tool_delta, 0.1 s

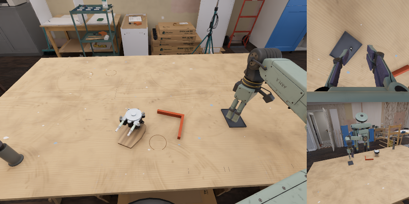R 357 478 440, -1 100 -6, -77 -4 -64, 50. Base. Camera 555, 0 68 73, 100 0 0

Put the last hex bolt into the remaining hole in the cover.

R503476511500499505500
